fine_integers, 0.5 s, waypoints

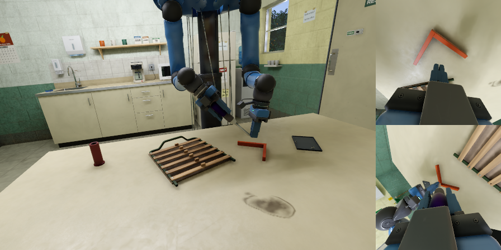R 498 -6 192, 17 66 -73, -29 -68 -68, 39. L 489 127 86, 0 -16 -99, 100 1 0, 2. Base. Camera 1224 -130 412, -94 -4 -33, -2 100 -8
49756,-571,19219,-23521,4355,-675,3856,48924,12687,8598,21322,21441,-1646,162,0,0,0

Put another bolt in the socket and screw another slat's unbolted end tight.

49726,-610,19227,-23582,4355,-673,2933,48874,12481,8601,21313,21437,-1647,0,2,0,4
